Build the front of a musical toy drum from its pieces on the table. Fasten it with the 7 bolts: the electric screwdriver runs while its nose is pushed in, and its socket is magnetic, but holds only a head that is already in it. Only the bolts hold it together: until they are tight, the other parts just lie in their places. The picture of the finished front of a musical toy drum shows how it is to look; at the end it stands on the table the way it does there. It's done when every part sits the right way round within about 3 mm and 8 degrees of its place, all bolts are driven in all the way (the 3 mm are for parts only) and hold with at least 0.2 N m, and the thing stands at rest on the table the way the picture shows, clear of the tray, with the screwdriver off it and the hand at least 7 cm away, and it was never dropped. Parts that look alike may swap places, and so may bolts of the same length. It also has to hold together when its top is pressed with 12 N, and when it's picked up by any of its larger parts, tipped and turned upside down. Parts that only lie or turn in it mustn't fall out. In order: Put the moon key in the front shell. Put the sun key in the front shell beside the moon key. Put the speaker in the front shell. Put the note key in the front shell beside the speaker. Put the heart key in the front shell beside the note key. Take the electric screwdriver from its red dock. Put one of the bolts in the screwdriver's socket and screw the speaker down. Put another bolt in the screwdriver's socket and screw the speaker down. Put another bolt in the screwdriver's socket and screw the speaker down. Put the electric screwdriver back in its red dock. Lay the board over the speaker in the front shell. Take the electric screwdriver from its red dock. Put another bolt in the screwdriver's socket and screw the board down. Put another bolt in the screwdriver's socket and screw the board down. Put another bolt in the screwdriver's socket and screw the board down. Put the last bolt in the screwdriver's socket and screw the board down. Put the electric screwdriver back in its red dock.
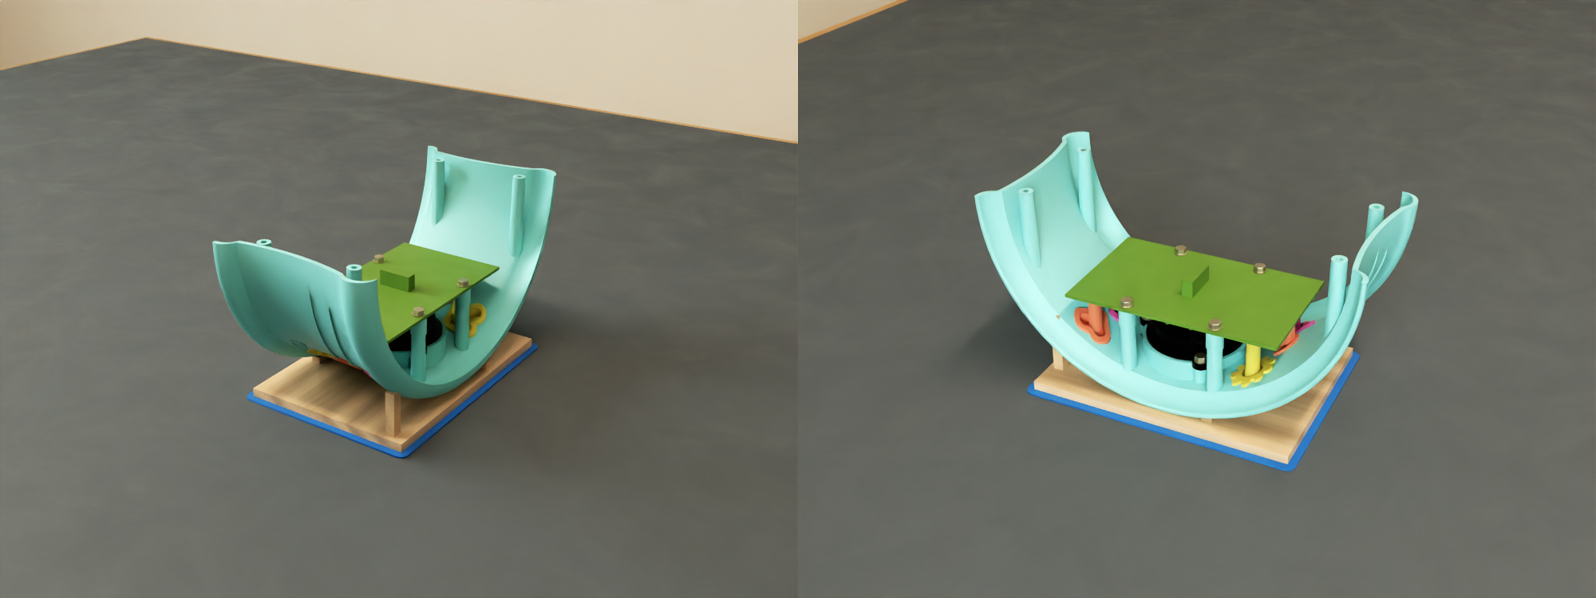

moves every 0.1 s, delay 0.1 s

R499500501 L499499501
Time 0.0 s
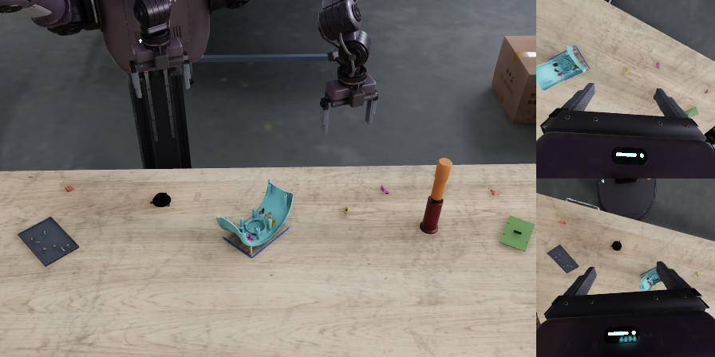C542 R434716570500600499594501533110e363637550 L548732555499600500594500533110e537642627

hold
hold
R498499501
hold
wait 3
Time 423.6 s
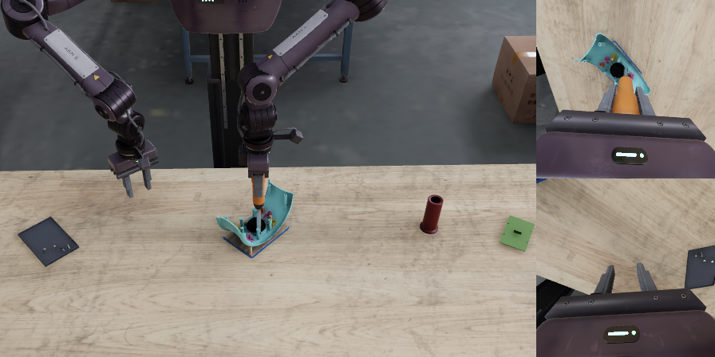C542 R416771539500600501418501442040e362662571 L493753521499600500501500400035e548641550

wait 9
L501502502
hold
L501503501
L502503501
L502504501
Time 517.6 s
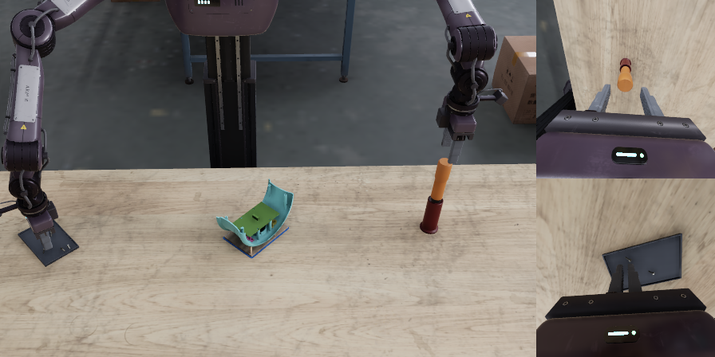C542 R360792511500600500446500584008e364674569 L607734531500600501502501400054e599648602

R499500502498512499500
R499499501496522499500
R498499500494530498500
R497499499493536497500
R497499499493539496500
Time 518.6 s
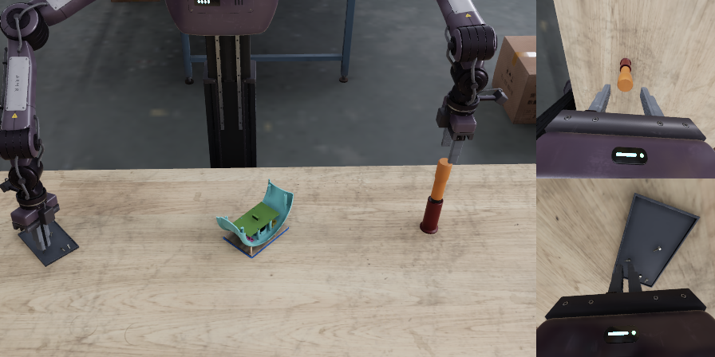C542 R358792509500598481549517586008e355676582 L607734531500600501502501400054e599648602

R498498499493539490500
R498498499493538489500
R498498499493537489500
R497498500493533490500e496502509
R499498500494526491500
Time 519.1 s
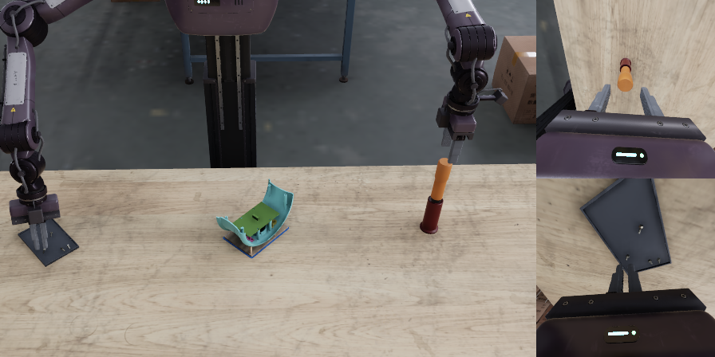C542 R356791508499594467597509522008e350679592 L607734531500600501502501400054e599648602

R499499501496518494500
R499500501498511496500
R500499500499505498500
R500499501
hold
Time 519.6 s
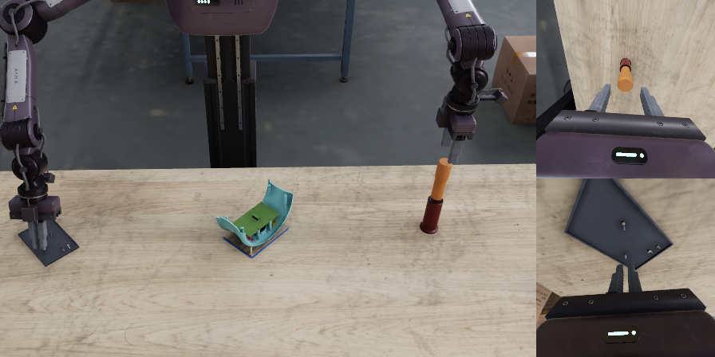C542 R356791508498593462600501496008e349679594 L607734531500600501502501400054e599648602

hold
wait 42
R500501501 L500500501
R500505501502500500500 L499505501
R500509501504500500500 L498513502
R500511500505500500500 L498524502
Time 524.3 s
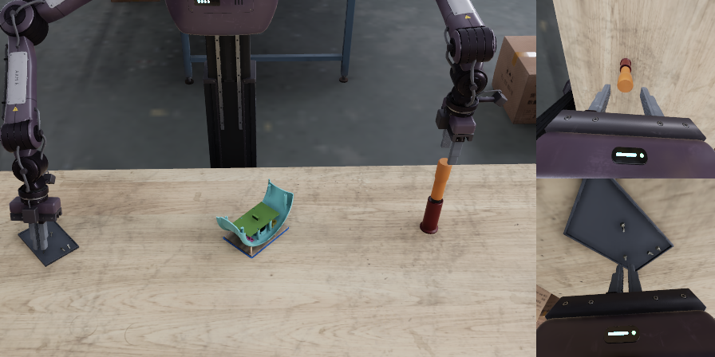C542 R356793508498594465600501497008e351681592 L607737531500600501501501400054e599648601

R500511501505500500500 L498532502
R500507501 L499536502
R500502500 L499534501
R500501501 L499529501
L499522501
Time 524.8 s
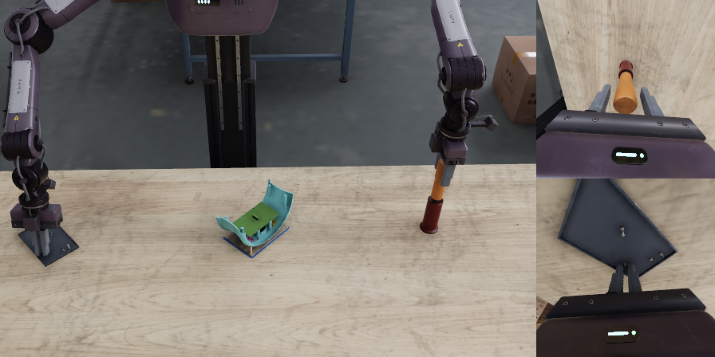C542 R356797508498595469600501497008e354683589 L606756531500600501501501400054e597652597

L499514501
R499500501 L500508500
L500503500
hold
L499499502499500500460
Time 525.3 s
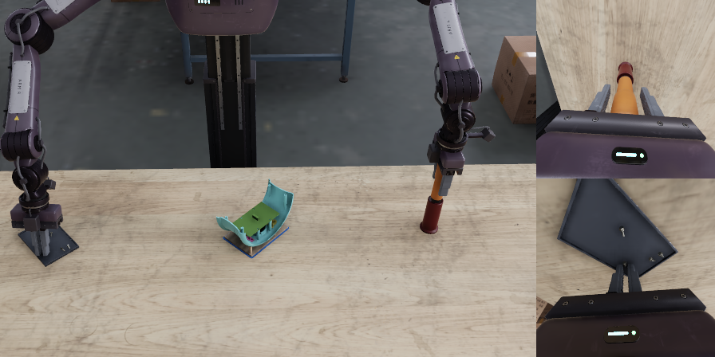C542 R356797508498595469600501497008e354683589 L606760531500600501502501400054e596654595

L499499501499500500460
L500499501500500500460
L500499501500500500460
L499499501500500500463
hold
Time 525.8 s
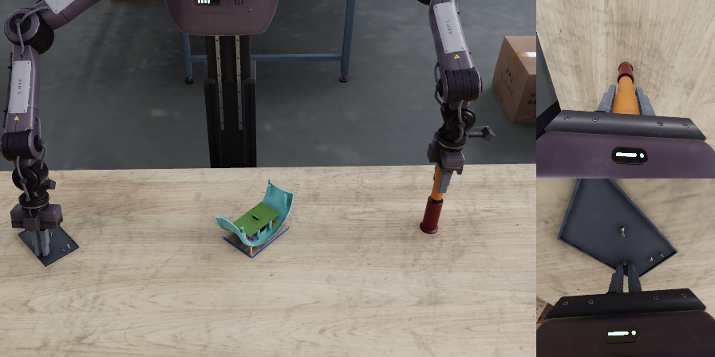C542 R356797508498595469600501497008e354683589 L606760531500600500502500400035e597654595

hold
R499501500500500500492
hold
hold
R500501501
hold
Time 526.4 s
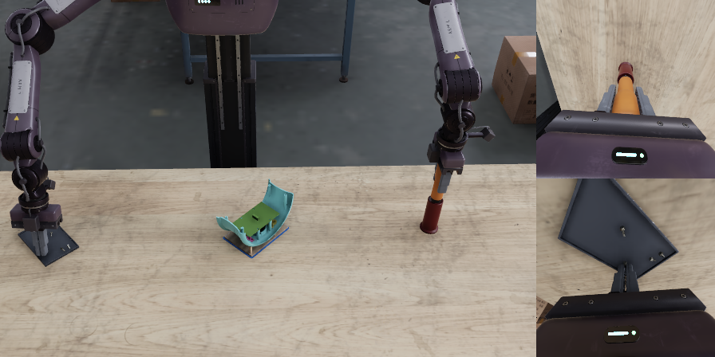C542 R356797508498595469600501497002e354683588 L606760531500600501502501400035e596654595

hold
hold
hold
hold
hold
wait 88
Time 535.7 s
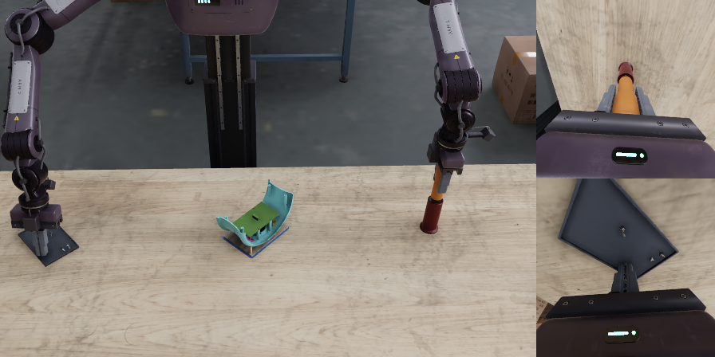C542 R356797508498595469600501497002e354683588 L606760531500600501502501400035e596654595

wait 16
R500500501 L499498500
R500495501 L499493501
R501489501500498500500 L499485501
R507484503498492501500 L499474502
R516482505496484503500 L499464503
R527485508494474506500 L499456503
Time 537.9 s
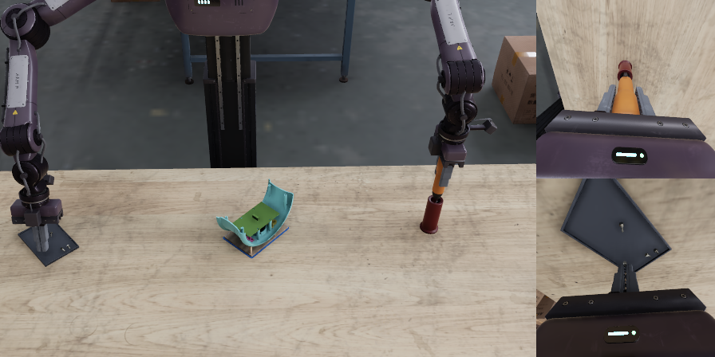C542 R359791508499594467599504510002e350679592 L606751531500600500501500400035e598651599

R536489509492465508500 L498453503
R541492509491462508500 L492454502
R541494509491462509500e496493503 L482460502
R541495511490462510500 L466474503e500493501
R541494512489462511500 L452487503
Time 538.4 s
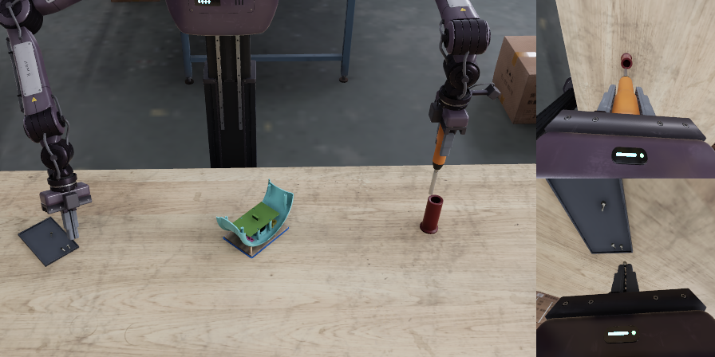C542 R382786513511589455568526569002e347674596 L598729532500600500502500400035e599648605

R540494513488463513500 L448493503
R539493513486464513500 L449494502e496495488
R538492512485464513500 L449493501
R537493512485464514500 L448492501e493490482
R538492513484466516500e501505497 L448494503
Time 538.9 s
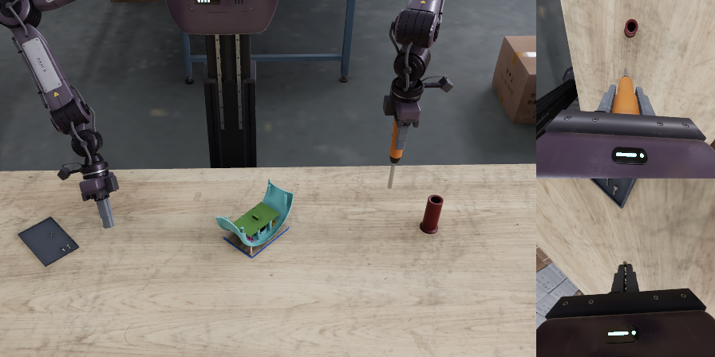C542 R403783520524580446501556583002e346675597 L570727533500600500501500400035e598645599

R539491513483467516500 L449495503e490485476
R540490512481467517500 L448496502e487482472
R540492512480468518500 L448496501
R541494511479469518500 L449497500e480485468
R541495511479470519500 L450498500e476482467
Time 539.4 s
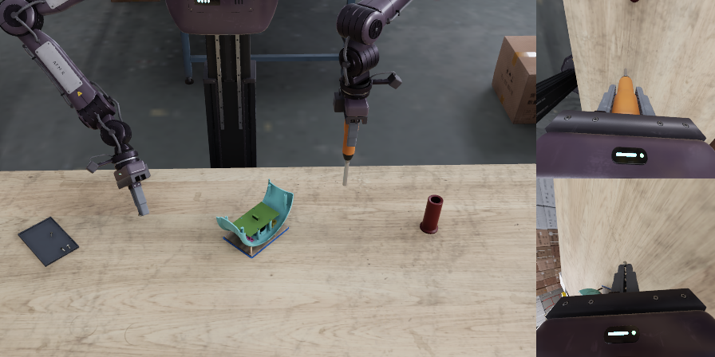C542 R426778526536569437439568541002e349678594 L542725533500600501502501400035e590637585

R540494512478472520500 L451496501
R540493512478473520500 L450494503
R541492513477474521500 L450493503e469489469
R542491512476475522500 L449493503e463481471
R540492510476477521500 L449493502
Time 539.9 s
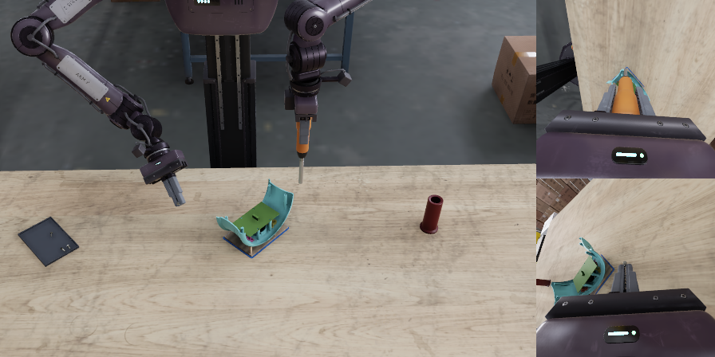C542 R449775532544557431411540477002e358688586 L514723534500600501502501400035e574629568

R535493508477479519500 L449494502e460491474
R529494509481482515500 L449494501
R523495508486486512500 L449494500
R515497506490491508500 L449495502
R509498503494495505500 L450495504e455499484
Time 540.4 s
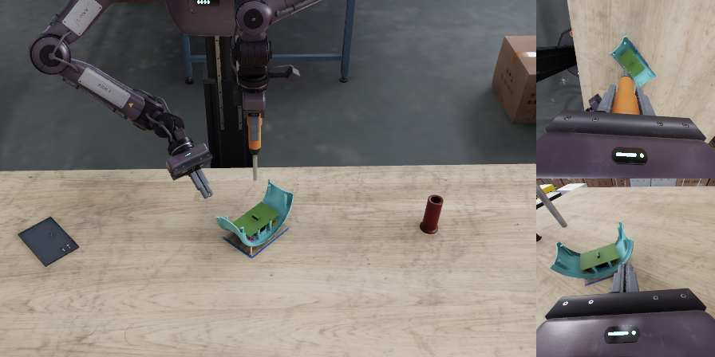C542 R463772535551547428418504444002e367694581 L486721534500600501502501400035e552626556

R504499502497497503500 L451496504
R501499501 L454497503
L463502503
L472506502
L487509502
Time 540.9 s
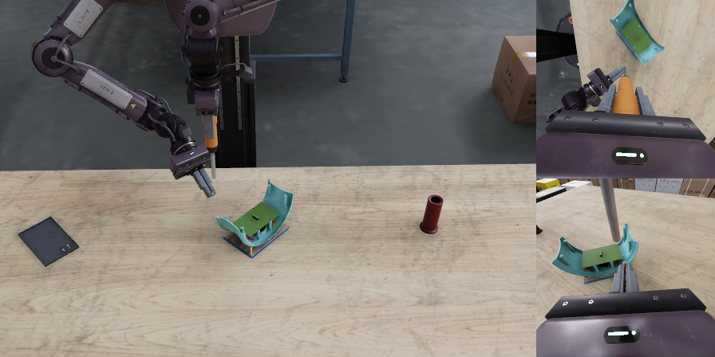C542 R464772536552547429419500441002e367695581 L464721535501600501502501400035e534627551

L498508501
L502504501
hold
hold
hold
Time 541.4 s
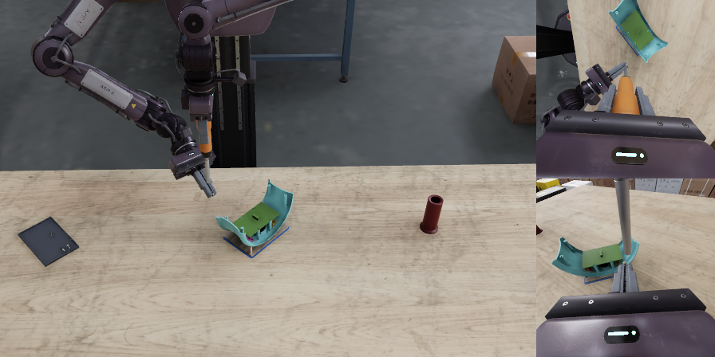C542 R464772535552547429419500441002e367695581 L462724535500600501502501400035e530630550

L501499501
hold
hold
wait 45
L502500501
L503504501e498500500
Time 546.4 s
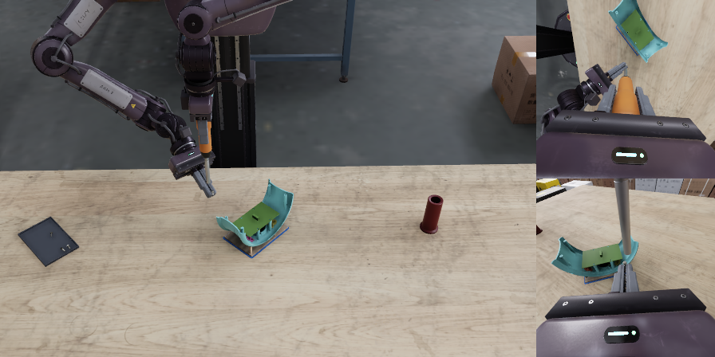C542 R464772536552547429419501441002e367695581 L462724535500600501502501400035e530630550

L505508501
L506511501
L506511502
L503507502
L501504501
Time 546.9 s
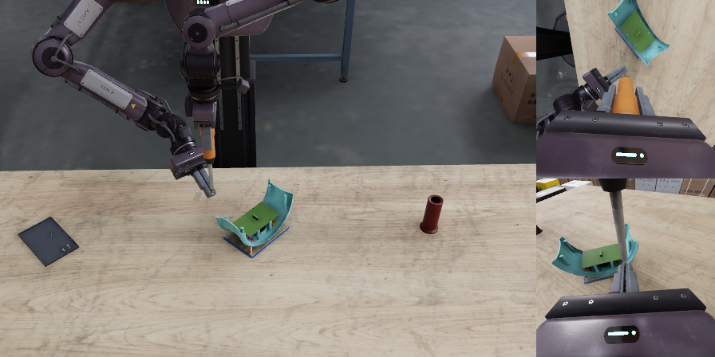C542 R464772535552547429419501441002e367695581 L464730535500600501502501400035e531632549

L501502501
L501501500
L502500499
R501499501 L502500500
L503499502
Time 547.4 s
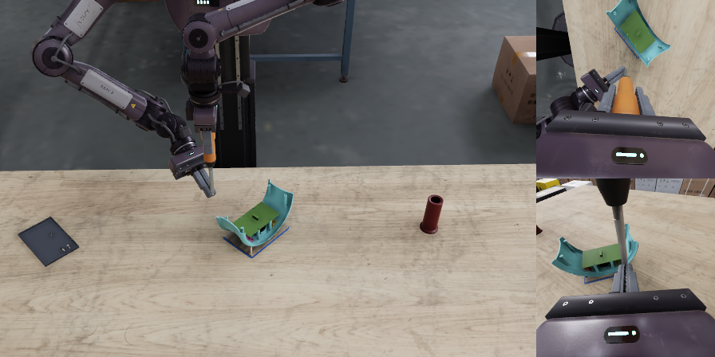C542 R464772535552547429419501441002e367695581 L464732535500600501501501400035e531633549

L502499503
L500500504
L499500503500505499500
L499500501500511500500
L500500500500518500500
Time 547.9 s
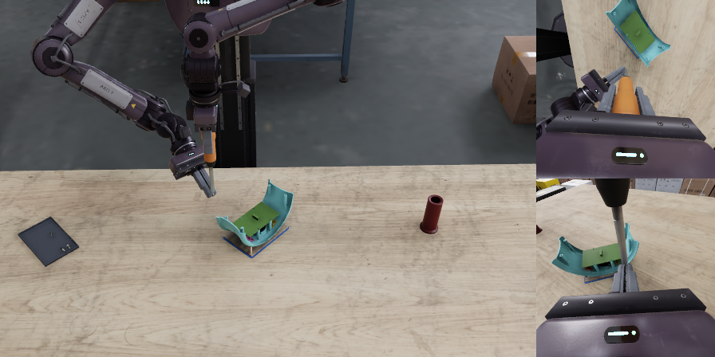C542 R464772536552547429419500441002e367695581 L464732535501600500496500400035e530632549

L502500499500526500500
L502499500500532501500e497490503
L503499502500535501500
L502499503500537500500
L500499503500537500500
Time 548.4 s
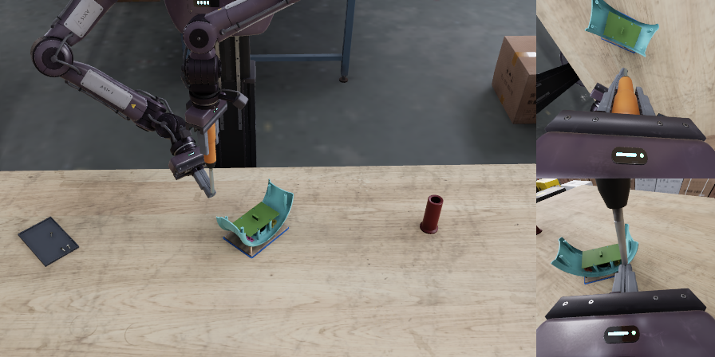C542 R464772536552547429419501441000e367695581 L464732535500600500444500417035e529628551

L499499502500535500500e492490503
L499498501500532500500
L500498501
L501499501500496501500
L502499500500479501500
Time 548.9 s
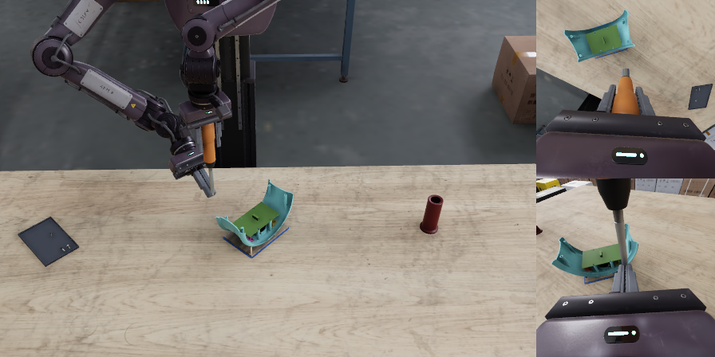C542 R464772535552547429419501441001e367695581 L463732535501600500412500453035e526625552

L503499500500468500500
L502499501500464500500e504510497
L501499502500464500500
L500499502500464500500
L500498502500464500500
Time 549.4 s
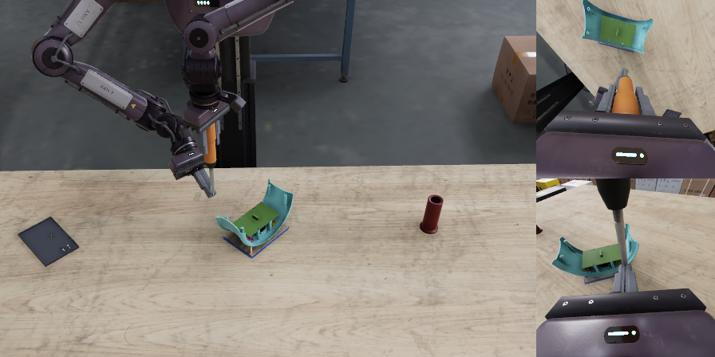C542 R464772535552547429419501441000e367695581 L464732535500600500455500411034e529630550

L501499501500469500500e500508497
L501500501500477500500
L501500501500487500500
L502500501500498500500
hold
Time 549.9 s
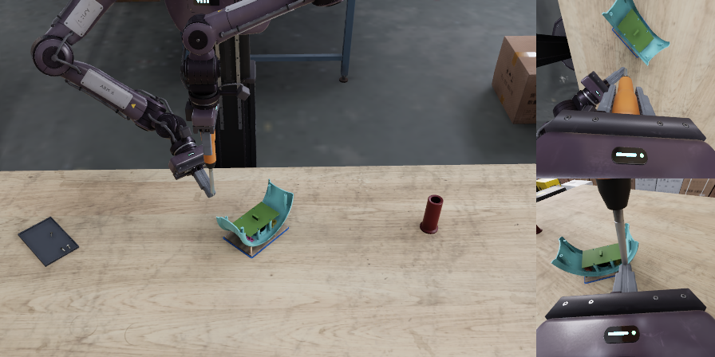C542 R464772536552547429419501441000e367694581 L464732534501600501496501400035e530633549

hold
hold
hold
hold
hold
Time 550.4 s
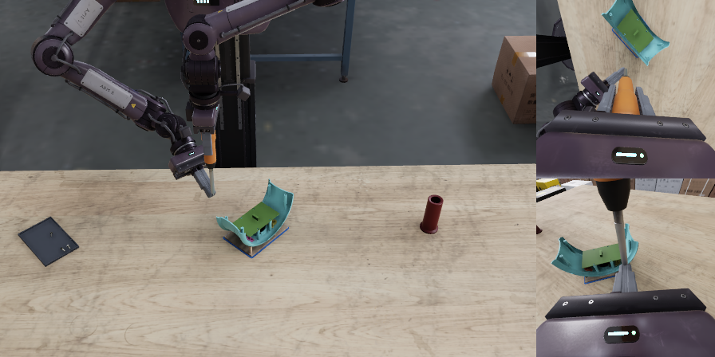C542 R464772536552547429419501441000e367694581 L464733535501600500495500400035e530633549

hold
hold
hold
hold
hold
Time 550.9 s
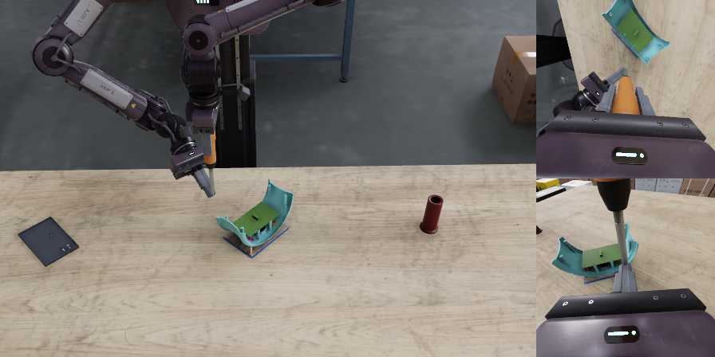C542 R464772536552547429419501441000e367694581 L464733535501600500494500400035e530633549

hold
hold
hold
hold
hold
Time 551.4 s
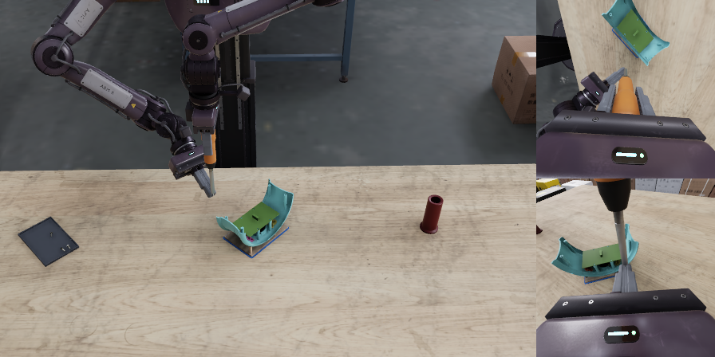C542 R464772535552547429419500441000e367694581 L464733534501600500494500400035e530633549

hold
hold
hold
hold
hold
